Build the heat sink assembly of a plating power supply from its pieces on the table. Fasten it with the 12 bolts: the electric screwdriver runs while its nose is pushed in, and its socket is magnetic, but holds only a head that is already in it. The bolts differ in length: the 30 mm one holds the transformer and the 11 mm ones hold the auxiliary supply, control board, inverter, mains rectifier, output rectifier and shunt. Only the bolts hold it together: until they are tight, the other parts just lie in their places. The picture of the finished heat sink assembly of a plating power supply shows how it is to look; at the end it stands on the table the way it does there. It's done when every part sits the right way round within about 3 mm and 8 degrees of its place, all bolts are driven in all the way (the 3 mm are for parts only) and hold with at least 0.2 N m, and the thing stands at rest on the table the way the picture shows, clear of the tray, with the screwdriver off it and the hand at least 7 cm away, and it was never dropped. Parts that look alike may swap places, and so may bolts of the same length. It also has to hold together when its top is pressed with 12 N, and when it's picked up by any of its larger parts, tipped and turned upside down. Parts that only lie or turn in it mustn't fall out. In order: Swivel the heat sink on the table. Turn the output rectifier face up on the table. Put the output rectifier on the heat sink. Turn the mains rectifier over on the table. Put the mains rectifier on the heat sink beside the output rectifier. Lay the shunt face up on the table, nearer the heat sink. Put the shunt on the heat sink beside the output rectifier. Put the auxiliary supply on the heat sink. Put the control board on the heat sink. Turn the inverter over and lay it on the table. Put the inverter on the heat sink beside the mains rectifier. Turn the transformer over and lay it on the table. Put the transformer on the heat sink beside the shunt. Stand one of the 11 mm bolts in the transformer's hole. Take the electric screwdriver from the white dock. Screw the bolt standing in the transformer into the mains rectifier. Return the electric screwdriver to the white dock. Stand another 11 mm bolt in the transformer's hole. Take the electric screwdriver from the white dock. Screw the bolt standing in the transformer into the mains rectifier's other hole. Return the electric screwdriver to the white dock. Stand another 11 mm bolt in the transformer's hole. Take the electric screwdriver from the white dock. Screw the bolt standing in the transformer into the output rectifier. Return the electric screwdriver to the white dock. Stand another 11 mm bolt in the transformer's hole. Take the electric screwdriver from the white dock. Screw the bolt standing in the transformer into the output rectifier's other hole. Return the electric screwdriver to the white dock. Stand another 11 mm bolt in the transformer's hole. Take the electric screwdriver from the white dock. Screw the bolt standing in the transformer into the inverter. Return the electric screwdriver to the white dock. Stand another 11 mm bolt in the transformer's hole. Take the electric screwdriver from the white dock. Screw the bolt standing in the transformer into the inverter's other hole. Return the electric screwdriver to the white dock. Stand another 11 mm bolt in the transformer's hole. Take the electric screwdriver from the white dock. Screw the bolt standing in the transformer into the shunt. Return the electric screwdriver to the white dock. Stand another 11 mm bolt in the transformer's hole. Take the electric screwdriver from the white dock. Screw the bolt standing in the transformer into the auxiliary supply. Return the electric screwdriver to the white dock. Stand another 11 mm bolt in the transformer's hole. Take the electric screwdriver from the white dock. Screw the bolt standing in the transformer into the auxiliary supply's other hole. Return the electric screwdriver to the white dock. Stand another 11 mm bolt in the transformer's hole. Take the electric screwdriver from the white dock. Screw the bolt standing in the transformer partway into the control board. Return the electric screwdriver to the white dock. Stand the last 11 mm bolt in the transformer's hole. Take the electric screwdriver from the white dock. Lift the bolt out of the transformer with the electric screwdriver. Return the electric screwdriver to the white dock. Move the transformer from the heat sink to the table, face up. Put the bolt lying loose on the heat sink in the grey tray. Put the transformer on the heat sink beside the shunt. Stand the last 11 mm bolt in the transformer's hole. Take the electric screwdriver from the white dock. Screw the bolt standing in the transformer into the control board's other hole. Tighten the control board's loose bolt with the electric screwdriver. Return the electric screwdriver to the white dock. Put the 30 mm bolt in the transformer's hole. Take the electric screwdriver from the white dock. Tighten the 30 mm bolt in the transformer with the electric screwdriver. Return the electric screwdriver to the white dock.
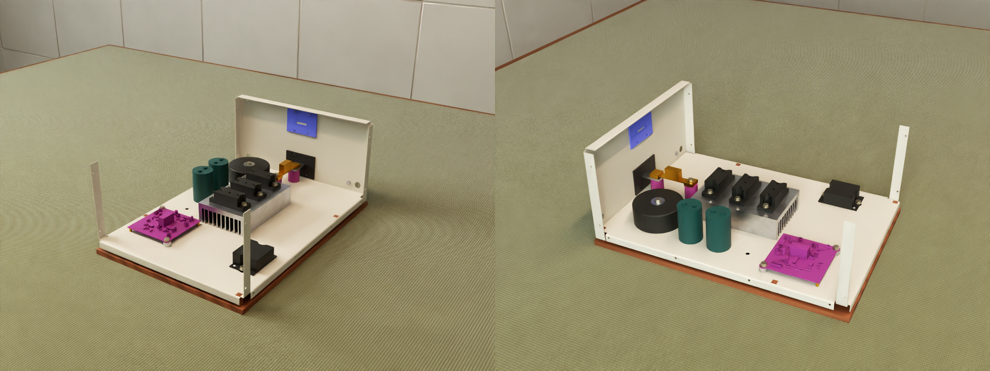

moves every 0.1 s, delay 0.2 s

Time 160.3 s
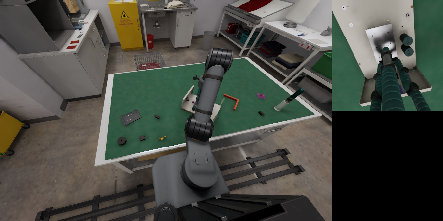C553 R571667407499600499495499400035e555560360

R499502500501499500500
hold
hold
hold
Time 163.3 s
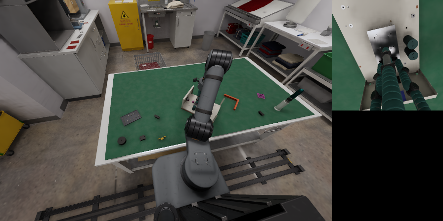C553 R571671407499600500496500400035e556562362

R500504500
R500502500
R500501500
hold
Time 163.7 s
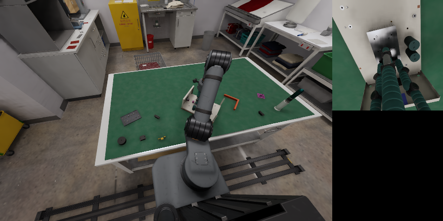C553 R571673407500600500495500400035e556563363

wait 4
R499501500
R499502500
R500502499
R501502499
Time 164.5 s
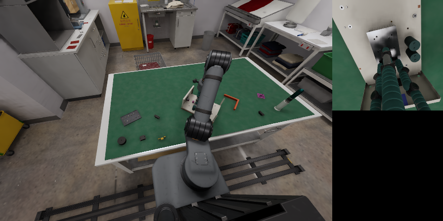C553 R571673407500600500495500400035e556563363

R501502500
R501501501
hold
R500501501
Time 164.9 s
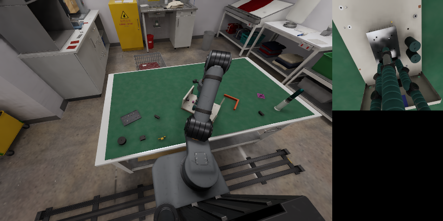C553 R571674407500600500495500400035e556563363

R499501501
hold
R499502500
hold
R500501500
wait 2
R500502500
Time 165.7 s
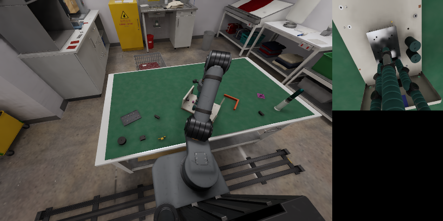C553 R571674407500600500495500400035e556563363

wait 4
R500502500500500499519
hold
hold
hold
